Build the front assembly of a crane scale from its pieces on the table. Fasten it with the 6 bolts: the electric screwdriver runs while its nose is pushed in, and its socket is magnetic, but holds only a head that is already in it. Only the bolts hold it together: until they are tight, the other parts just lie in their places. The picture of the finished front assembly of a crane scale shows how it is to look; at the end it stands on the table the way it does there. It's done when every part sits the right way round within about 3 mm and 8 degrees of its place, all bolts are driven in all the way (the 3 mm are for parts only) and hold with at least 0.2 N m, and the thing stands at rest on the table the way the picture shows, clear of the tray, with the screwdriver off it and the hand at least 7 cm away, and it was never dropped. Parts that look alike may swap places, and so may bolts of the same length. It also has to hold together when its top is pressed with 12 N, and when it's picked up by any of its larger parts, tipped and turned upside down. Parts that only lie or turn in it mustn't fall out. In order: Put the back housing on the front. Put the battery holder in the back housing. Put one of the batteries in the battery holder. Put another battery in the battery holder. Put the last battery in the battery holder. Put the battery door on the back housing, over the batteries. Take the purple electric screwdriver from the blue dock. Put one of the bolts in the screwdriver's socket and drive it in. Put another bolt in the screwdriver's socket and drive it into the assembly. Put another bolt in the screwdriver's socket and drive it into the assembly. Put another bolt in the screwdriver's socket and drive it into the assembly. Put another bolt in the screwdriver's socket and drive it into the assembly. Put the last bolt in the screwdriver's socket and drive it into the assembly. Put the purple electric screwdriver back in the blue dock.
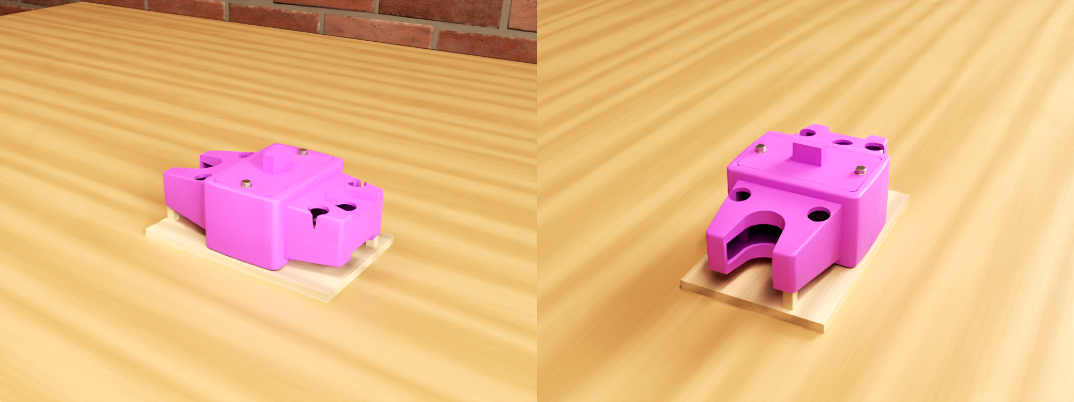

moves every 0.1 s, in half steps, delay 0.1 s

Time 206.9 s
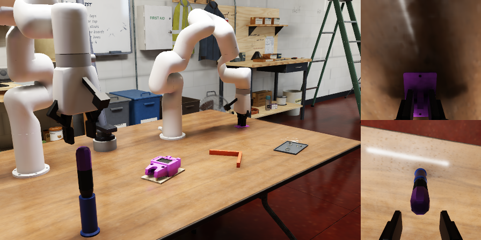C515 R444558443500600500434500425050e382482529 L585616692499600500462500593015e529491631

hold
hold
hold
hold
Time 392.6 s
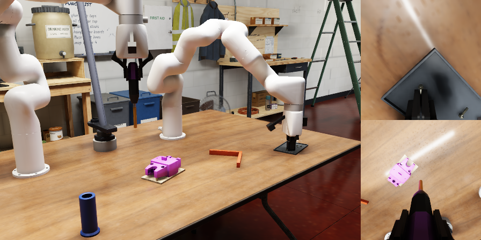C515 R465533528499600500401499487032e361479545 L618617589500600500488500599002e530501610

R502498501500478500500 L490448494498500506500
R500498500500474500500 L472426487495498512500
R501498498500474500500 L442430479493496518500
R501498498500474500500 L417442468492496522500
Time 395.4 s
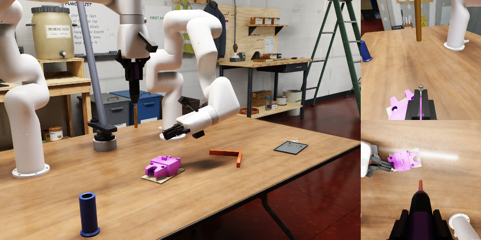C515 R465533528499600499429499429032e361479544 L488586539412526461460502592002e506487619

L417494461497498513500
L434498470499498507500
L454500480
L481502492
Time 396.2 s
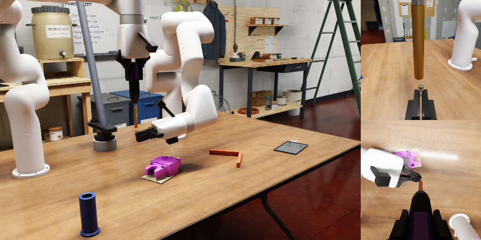C515 R465533528499600499429499429032e361479544 L468585530410516460459500591002e503488614

hold
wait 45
R499502502
R499508502
R499510502500498500500
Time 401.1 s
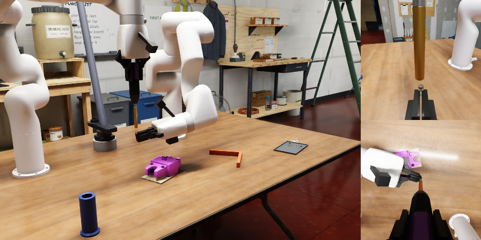C515 R465534528499600499429499429032e361479544 L468585530410516460459500591002e503488614

R499508502
R500506500
R500506500
R500504500
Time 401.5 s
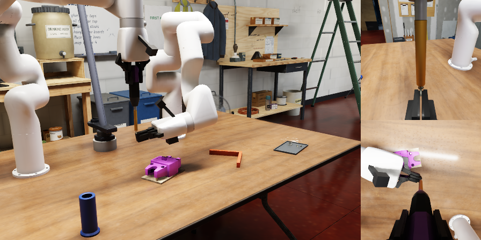C515 R465536528500600499430499429032e360479544 L468585530410516460459500591002e503488614

R500504500500498500500
R500500500500492500500
R500500500500490500500
R500498500500504500500
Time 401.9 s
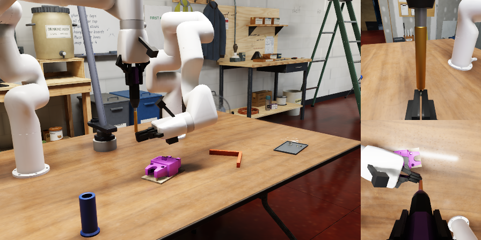C515 R465537528499600499432499426032e360479544 L468585530410516460459500591002e503488614

R500498500500522500500
R500498500500514500500
R500498500500496500500
R500498500500490500500
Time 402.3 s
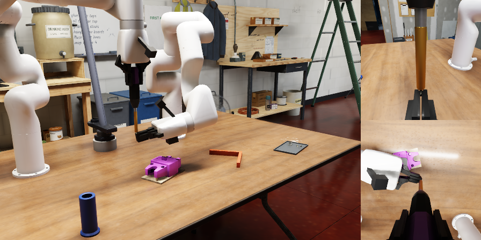C515 R465537528500600500427499431032e360479544 L468585530410516460459500591002e503488614

hold
hold
hold
hold
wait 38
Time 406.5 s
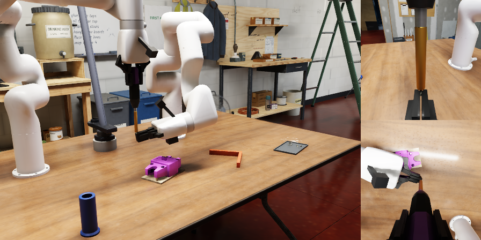C515 R465537528500600500430499429032e360479544 L468585530410516460459500591002e503488614

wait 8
L500500500500500500514
L500500500500500500503
L507498504
L527496512500502500500
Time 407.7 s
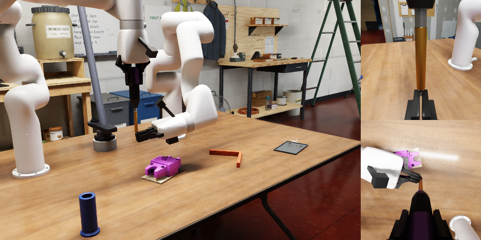C515 R465537528500600500430499429032e360479544 L468585530410516460459500591008e503488614

R500498500 L551496517501508496500
L577504518503524487500
R506502505 L586514513503540481500
R522510514 L590530505503548481500
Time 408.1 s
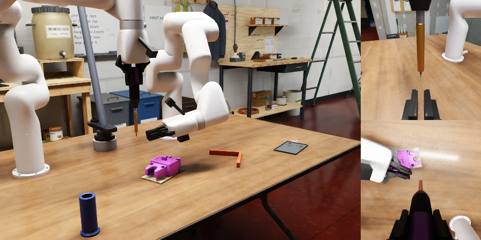C515 R465537528500600499430499429032e360479544 L479585533407522469469501595008e505489614

R542522531 L585544499504554485500
R560536543 L571560497505552491500e541586412
R571546555 L551568499504542495500
R576554556 L523562501501524498500
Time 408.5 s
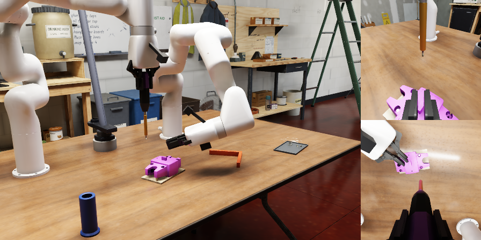C515 R475543535499600500430499429032e367479544 L495594533405531502503500600008e514501600

R572558554 L508548499500510500500
R559564542 L498530499
R542564528 L499520502
R521556512 L500514503
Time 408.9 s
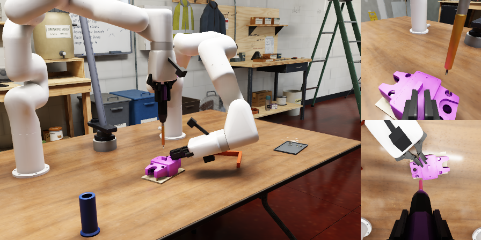C515 R488556545499600499430499429032e381481543 L497603533405531510510500599008e517510593

R506538502 L499516504501500498500
R500518500
hold
R500496500 L499516504501500498500
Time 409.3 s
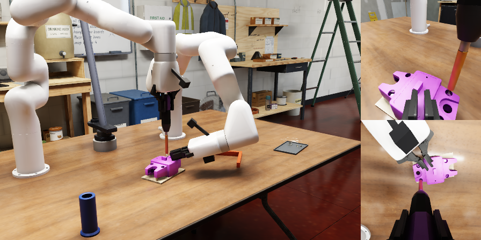C515 R490563546500600500430499429032e385482543 L497603533405530510510500599008e517511592

hold
hold
hold
hold
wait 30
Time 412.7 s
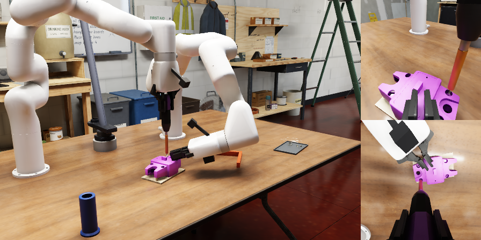C515 R490563546500600499430499429032e385482543 L497603533405530510510500599008e518511592

hold
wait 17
R500500497
R501502496502500501500
R500504497
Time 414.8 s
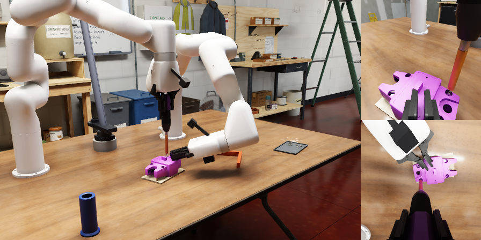C515 R490563546500600499430499429032e385482543 L497603533405530510510500599008e518511592

R501506498
R502504501
R500504500
R500504500
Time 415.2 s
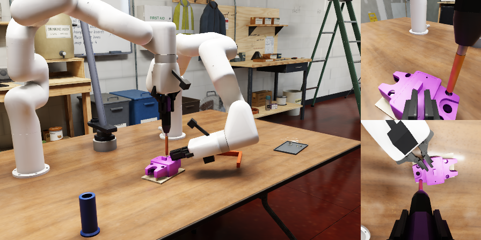C515 R490564545499600500430499429032e386482543 L497603533405530510510500599008e518511592

R500504500
R500504500
R497502500
hold
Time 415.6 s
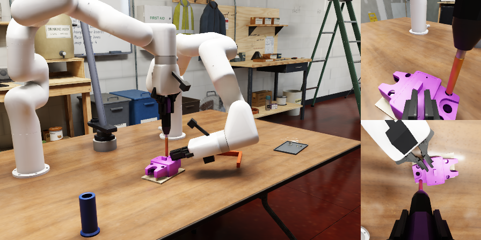C515 R490565545499600500430499429032e386482543 L497603533405530510510500599008e518511592

hold
R500500500
hold
hold
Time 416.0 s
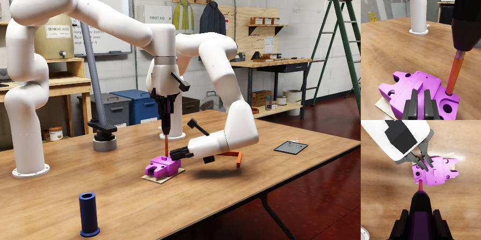C515 R490566545499600500430500429032e385482543 L497603533405530510510500599008e518511592

hold
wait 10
R502500501
R503502503
R503504503
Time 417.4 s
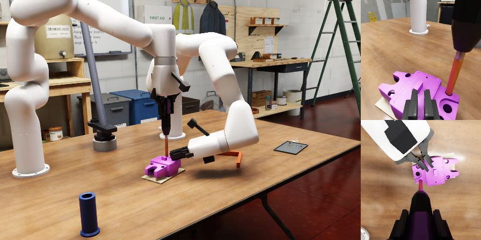C515 R490566545499600500430500429032e386482543 L497603533405530510510500599008e518511592

R500506500
R497512500
R494514498
hold
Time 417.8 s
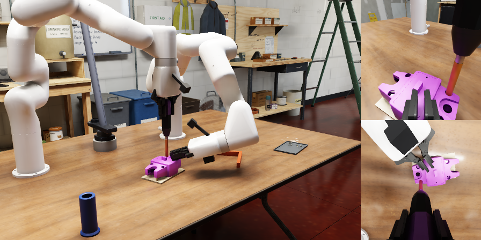C515 R490567546499600500430499429032e386482543 L497603533405530510510500599008e518511592

R496512499
hold
hold
hold
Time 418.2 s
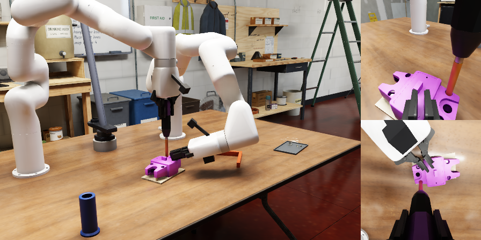C515 R490568545500600500430500429032e386482543 L497603533405530510511500599008e518511592

R496512499
hold
R496512499
hold
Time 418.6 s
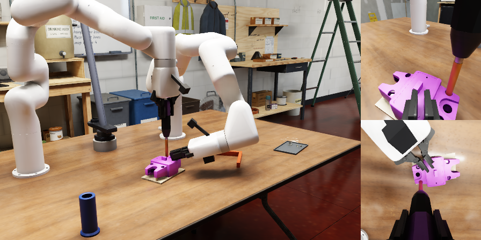C515 R490568545500600500430500429032e386482543 L497603533405530510511500599008e518511592

hold
hold
hold
hold
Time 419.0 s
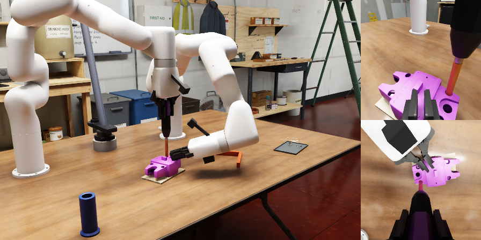C515 R490568545500600500430500429032e386482543 L497603533405530510511500599008e518511592

hold
hold
R497512500
hold
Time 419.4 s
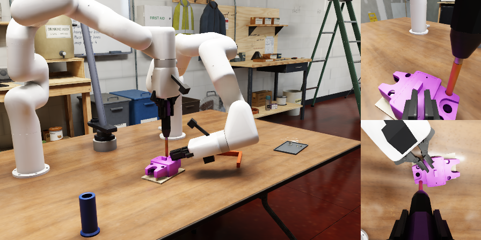C515 R490568545500600500430500429032e386482543 L497603533405530510511500599008e518511592

hold
hold
hold
R496512499
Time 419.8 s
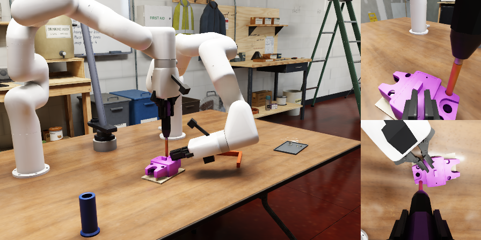C515 R490568545500600500430500429032e386482543 L497603533405530510511500599008e518511592

hold
hold
hold
hold
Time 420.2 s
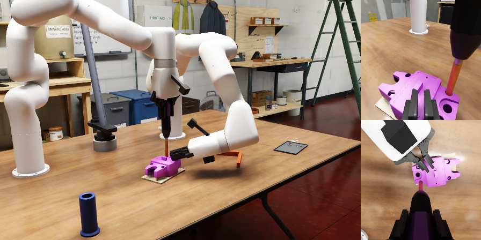C515 R490568545500600500430500429032e386482543 L497603533405530510511500599008e518511592

R496512499
hold
hold
R496512499
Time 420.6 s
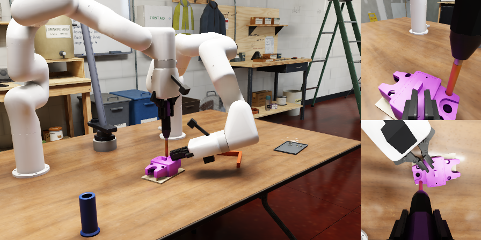C515 R490568545500600500430500429032e386482543 L497603533405530510511500599008e518511592

hold
hold
hold
hold
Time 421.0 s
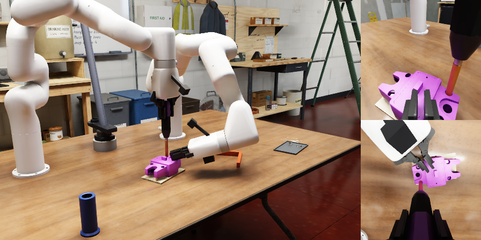C515 R490568545500600500430500429032e386482543 L497603533405530510511500599008e518511592

R496512499
hold
hold
hold
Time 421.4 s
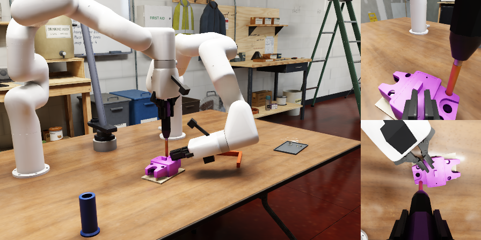C515 R490569545500600500430500429032e386482543 L497603533405530510511500599008e518511592

R497512500
hold
hold
hold
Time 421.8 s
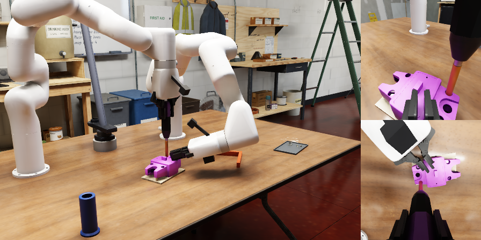C515 R490569545500600500430500429032e386482543 L497603533405530510511500599008e518511592

hold
hold
R496512499
hold
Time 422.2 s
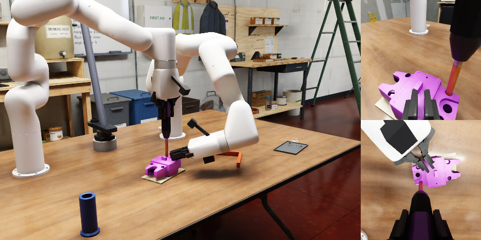C515 R490569545500600500430500429032e386482543 L497603533405530510511500599008e518511592

hold
hold
R497508500
R498502499
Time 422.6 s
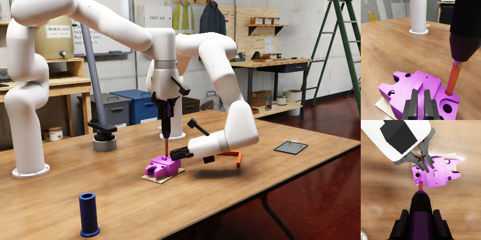C515 R490569545500600500430500429032e386482543 L497603533405530510511500599008e518511592

R500496500
hold
hold
hold
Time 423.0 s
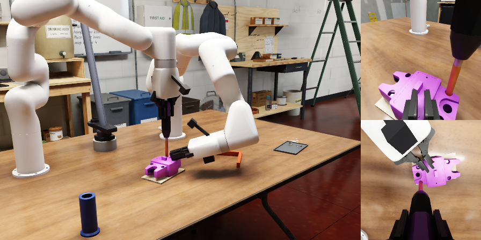C515 R490568545500600500430500429032e386482543 L497603533405530510511500599008e518511592

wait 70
R500498500
R501496498
R501490498
R501480498
R501470498 L499512504
R503462500 L499508502
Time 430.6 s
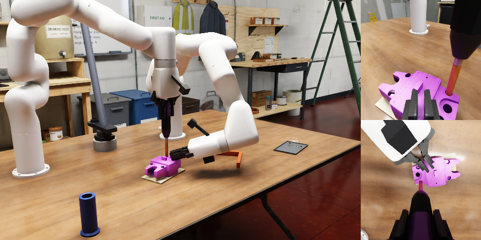C515 R490567545500600500430500429032e386482543 L497603533405530510511500599008e518511592

R500458500 L499498502
R501444498 L502488501
R493424489 L517472499503500497500
R480412480 L538460498507498495500
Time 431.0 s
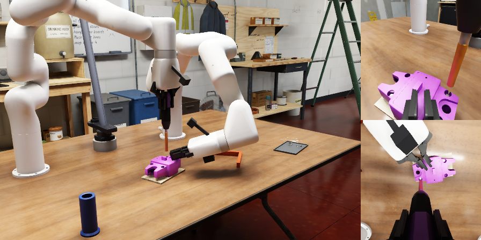C515 R490559545499600500430499429032e385482543 L497602533405530510510499599008e517510593

R461416459 L568462510519492487500
R446432443 L587468527532486480500e502478520
R432448429 L598478542543480474500
R430456430 L595488552547478472492
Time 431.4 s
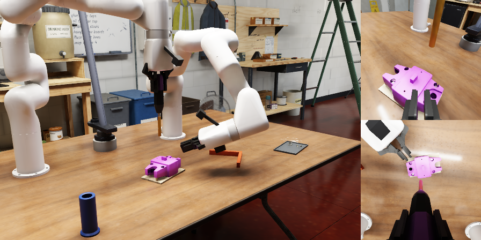C515 R483543538499600500430500429032e376480543 L509595536408537509504486599008e518507596

R433462430 L597496562550474469500
R441470434 L600498561551468467500
R450476447 L600504561554464464500
R466482463 L594508559554460464500e488482514
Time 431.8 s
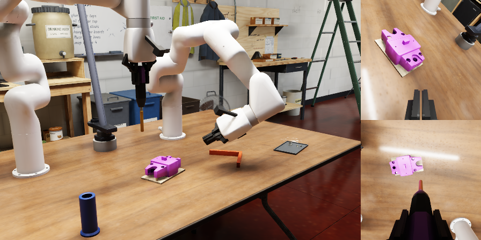C515 R469535524499600500430500429032e365479544 L529593547416554508479455587000e518501602

R481490482 L593508561552456463500
L593506563551450462500
L595506565549446461500
R502496501498500499500 L595506565546444461500e484484513
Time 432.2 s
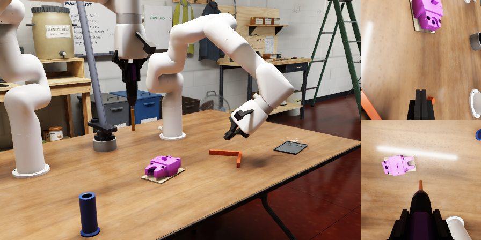C515 R464533519499600500430500429032e362479544 L549595560430571506442438553000e516497606

L596508563544440461500
L593510563540436463500
L595508565535434462500
L597506564532432462500e489494504
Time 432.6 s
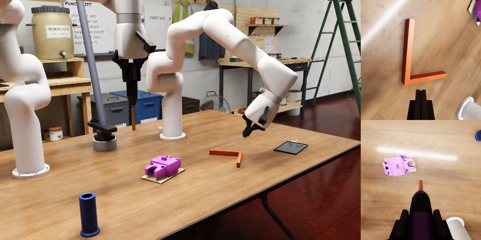C515 R465533519500600500430499429032e362479544 L568596573449586505414449503000e514494608

L599504563525434464500
L599508566521434466500
R500498500 L601508567516434466500e503508490
L593510561513438469500
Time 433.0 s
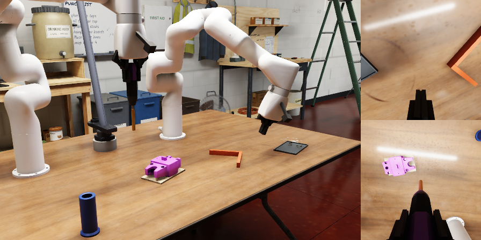C515 R465533519500600500430499429032e362479544 L589597587470595503416475452000e513494609

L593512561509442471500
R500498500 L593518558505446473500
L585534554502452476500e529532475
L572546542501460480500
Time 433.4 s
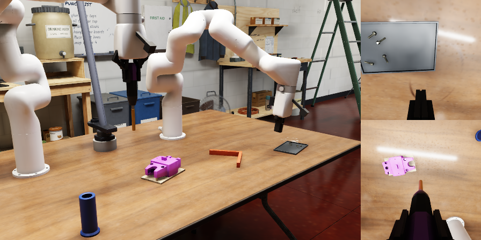C515 R465533519500600500430499429032e362479544 L608600599489599501440494420000e517497605

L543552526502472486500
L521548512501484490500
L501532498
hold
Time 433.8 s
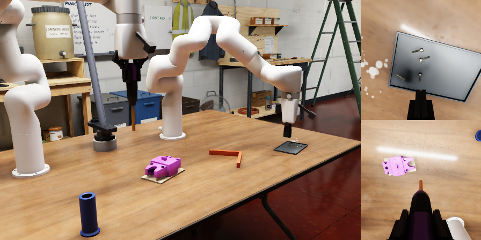C515 R465533519500600500430499429032e362479544 L618608605499600501459500409000e522504601

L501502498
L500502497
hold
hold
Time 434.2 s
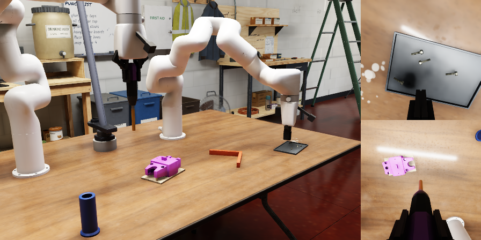C515 R465533519500600500430499429032e362479544 L618610605500600501459501409000e522504601

hold
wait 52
L500498500
L500480500
L500454497
